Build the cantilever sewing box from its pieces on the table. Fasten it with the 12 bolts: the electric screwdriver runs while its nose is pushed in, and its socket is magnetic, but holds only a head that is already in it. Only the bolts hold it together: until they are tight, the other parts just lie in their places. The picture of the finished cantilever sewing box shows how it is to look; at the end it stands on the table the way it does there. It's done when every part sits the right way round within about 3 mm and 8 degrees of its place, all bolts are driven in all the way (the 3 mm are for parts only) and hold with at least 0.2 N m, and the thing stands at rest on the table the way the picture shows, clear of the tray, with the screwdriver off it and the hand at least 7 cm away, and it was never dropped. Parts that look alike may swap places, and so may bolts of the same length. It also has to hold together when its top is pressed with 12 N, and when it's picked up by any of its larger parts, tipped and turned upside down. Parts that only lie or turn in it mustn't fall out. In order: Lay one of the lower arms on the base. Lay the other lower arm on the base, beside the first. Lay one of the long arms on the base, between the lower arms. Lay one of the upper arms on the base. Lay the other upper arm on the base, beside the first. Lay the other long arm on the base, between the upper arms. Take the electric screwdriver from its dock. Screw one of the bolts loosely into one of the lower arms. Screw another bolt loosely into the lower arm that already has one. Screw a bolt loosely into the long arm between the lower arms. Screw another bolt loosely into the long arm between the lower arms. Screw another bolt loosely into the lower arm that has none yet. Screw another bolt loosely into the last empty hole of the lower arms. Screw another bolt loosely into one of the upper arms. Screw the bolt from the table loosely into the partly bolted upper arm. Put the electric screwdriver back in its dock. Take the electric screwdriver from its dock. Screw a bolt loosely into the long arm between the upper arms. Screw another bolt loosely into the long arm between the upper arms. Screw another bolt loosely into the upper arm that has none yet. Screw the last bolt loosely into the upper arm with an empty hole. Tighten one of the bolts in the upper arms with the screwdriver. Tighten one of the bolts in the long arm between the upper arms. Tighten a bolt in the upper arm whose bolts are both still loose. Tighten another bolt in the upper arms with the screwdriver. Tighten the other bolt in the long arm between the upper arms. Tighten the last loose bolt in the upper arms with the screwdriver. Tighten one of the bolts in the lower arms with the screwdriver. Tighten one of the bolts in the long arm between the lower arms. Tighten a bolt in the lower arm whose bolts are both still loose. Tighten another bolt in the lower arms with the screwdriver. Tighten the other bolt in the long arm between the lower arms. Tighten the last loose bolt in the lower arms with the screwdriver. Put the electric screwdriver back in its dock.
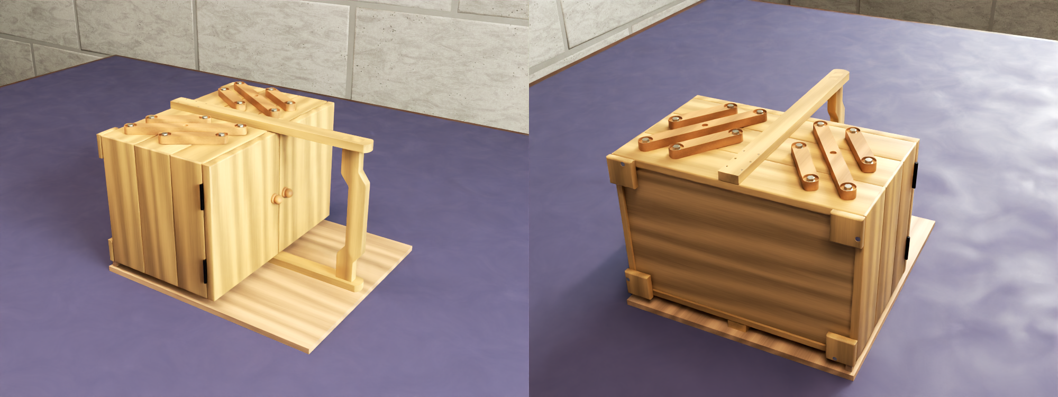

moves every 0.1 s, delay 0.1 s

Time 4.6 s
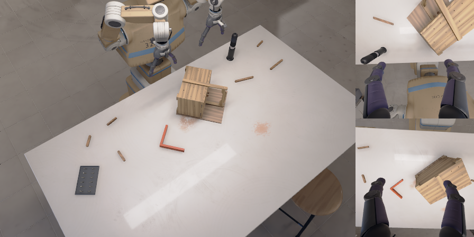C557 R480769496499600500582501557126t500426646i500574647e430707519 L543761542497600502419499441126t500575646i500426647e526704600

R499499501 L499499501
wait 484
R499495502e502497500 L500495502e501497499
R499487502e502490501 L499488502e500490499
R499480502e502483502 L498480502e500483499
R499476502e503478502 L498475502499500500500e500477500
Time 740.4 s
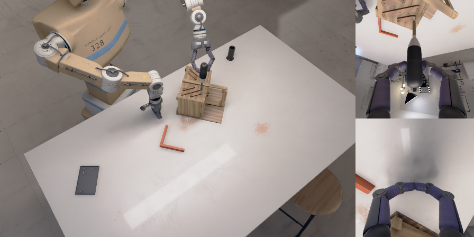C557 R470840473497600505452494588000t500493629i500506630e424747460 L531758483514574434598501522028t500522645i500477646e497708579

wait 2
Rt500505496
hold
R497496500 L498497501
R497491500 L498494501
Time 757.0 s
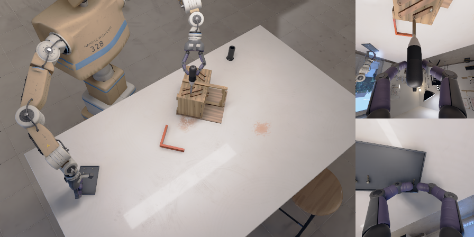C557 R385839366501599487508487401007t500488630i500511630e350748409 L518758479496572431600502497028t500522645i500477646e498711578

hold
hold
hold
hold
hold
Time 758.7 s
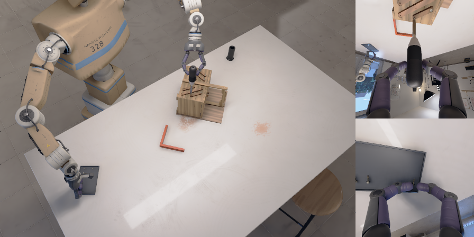C557 R385839366501599487508487401007t500488630i500511630e350748409 L518759479496572431600502497028t500522645i500477646e498711578

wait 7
Li500541477
hold
hold
hold
L499499502
L500500501
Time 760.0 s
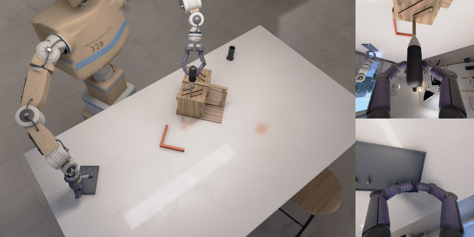C557 R385839366501599487508487401007t500488630i500511630e350748409 L518759479496572431600502497028t500522645i500477646e498711578

L500500501
L500501502
L499501502
L499501502
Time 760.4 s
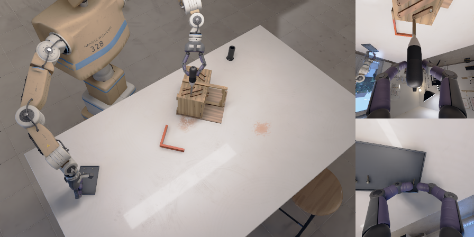C557 R385839366501599487508487401007t500488630i500511630e350748409 L518760478496572431600502497028t500522645i500477646e498712578

L498500502
L498500502
hold
L499499502
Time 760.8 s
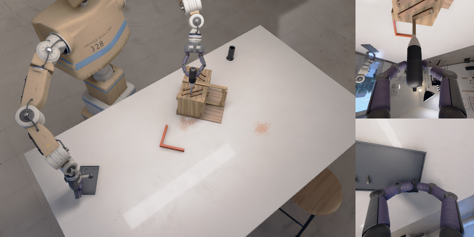C557 R385839366501599487508487401007t500488630i500511630e350748409 L518761478496572431600502497028t500522645i500477646e498712578

hold
hold
L499498501
hold
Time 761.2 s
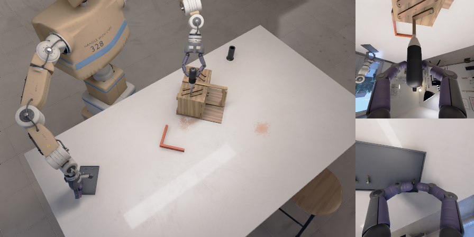C557 R385839366501599487508487401007t500488630i500511630e350748409 L518761478496572431600502497028t500522645i500477646e498713578

hold
L500499503
L499500503
L499500502
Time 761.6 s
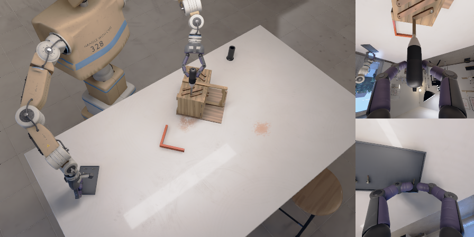C557 R385839366501599487508487401007t500488630i500511630e350748409 L518762478496572431600502497028t500522645i500477646e498713578

L499500501
L498500502
L498500502
hold
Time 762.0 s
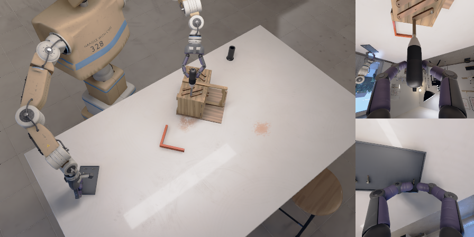C557 R385839366501599487508487401007t500488630i500511630e350748409 L518762478496572430600502497028t500522645i500477646e498713578

L499498502
hold
hold
hold
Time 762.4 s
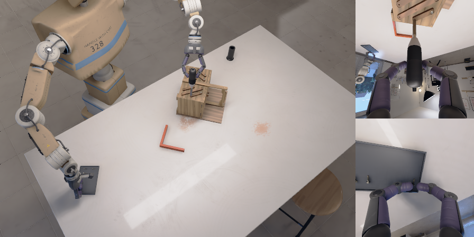C557 R385839366501599487508487401007t500488630i500511630e350748409 L518762478496572431600502497028t500522645i500477646e498713578

hold
hold
hold
hold
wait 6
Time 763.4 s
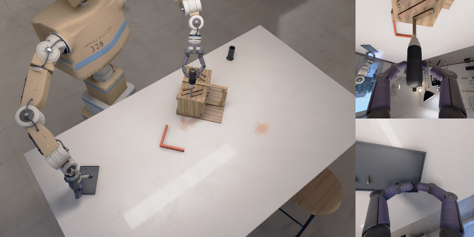C557 R385839366501599487508487401007t500488630i500511630e350748409 L518762478496572431600502497028t500522645i500477646e498713578

hold
hold
hold
hold
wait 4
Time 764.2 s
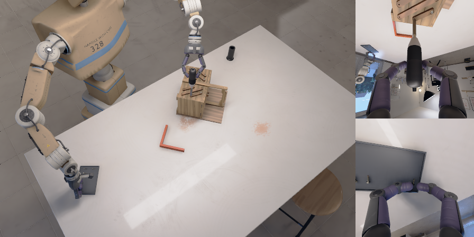C557 R385839366501599487508487401007t500488630i500511630e350748409 L518762478496572431600502497028t500522645i500477646e498713578

hold
hold
hold
hold
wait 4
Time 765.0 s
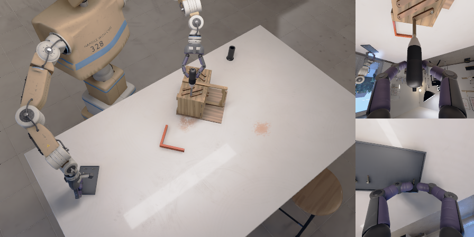C557 R385839366501599487508487401007t500488630i500511630e350748409 L518762478496572431600502497028t500522645i500477646e498713578

hold
hold
hold
hold
L500500503
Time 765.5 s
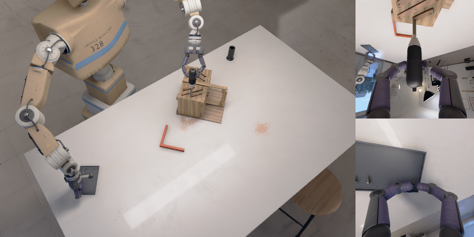C557 R385839366501599487508487401007t500488630i500511630e350748409 L518762478496572431600502497028t500522645i500477646e498713578

L500502503
L499503502
L499504502t500473488
L499504502
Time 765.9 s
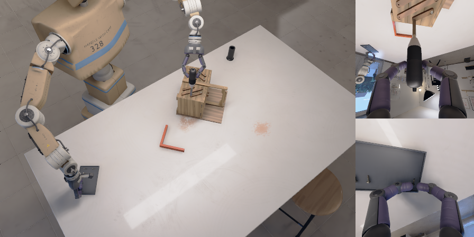C557 R385839366501599487508487401007t500488630i500511630e350748409 L518763478496572430600502497028t500522645i500477646e498714578

L499504502
L499504502
hold
L499504502
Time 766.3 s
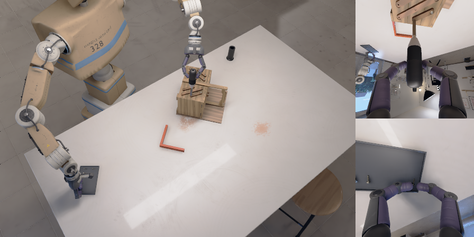C557 R385839366501599487508487401007t500488630i500511630e350748409 L518763478496571430600502497028t500522645i500477646e498714578

hold
hold
hold
hold
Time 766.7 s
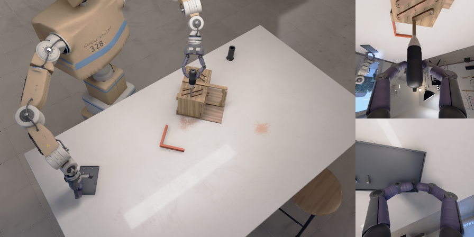C557 R385839366501599487508487401007t500488630i500511630e350748409 L518763478496571430600502497028t500522645i500477646e498714578

hold
hold
hold
L499502503
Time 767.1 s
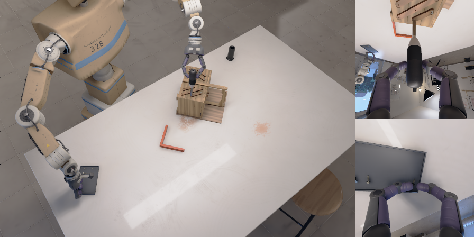C557 R385839366501599487508487401007t500488630i500511630e350748409 L518763478496571430600502497028t500522645i500477646e498714578

L499500503
L499498502
L499498502
L499497502
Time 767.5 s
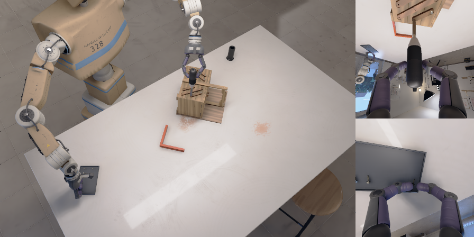C557 R385839366501599487508487401007t500488630i500511630e350748409 L518763478496572430600502497028t500522645i500477646e498714578

L499495502
L499492502
L499489502t500472487
L498488502
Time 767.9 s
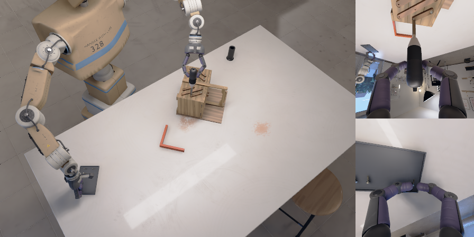C557 R385839366501599487508487401007t500488630i500511630e350748409 L518761478496572431600502497028t500522645i500477646e498713578

L498490502
L499493502
L500495502
hold
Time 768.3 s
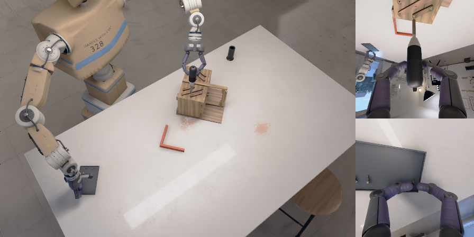C557 R385839366501599487508487401007t500488630i500511630e350748409 L518758478496572431600502497028t500522645i500477646e497711577

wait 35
Li500541478
hold
hold
hold
hold
hold
hold
hold
hold
hold
hold
hold
hold
hold
L499497502
L499492504500499500500
L500487508500498500500
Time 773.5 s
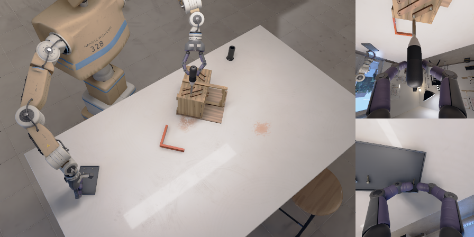C557 R385839366501599487508487401007t500488630i500511630e350748409 L518757478496572431600502497028t500522645i500477646e497710577

L504487521501495500500
L508490536503492501500
L510493547503489501500
L511494552503487501500
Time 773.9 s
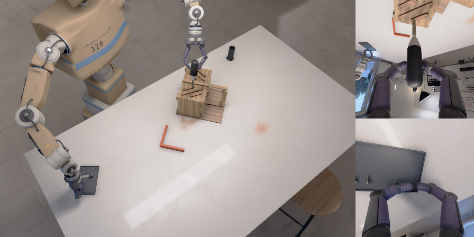C557 R385839366501599487508487401007t500488630i500511630e350748409 L521753489503574433600503507028t500522645i500477646e499708589

L511492553503487501500
L510489552503487501500
L510490550503487500500
L512492550503487500500e494494533
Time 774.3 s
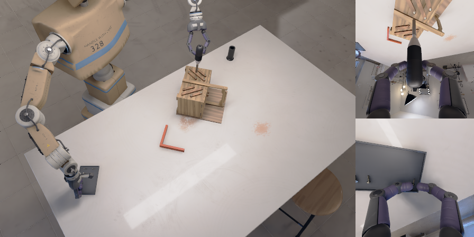C557 R385839366501599487508487401007t500488630i500511630e350748409 L527750511516576437596503527028t500522645i500477646e500708606

L514492552502487501500e491491535
L515494552501486500500e488491534
L518498551501486500500
L522502548501486500500e491502524
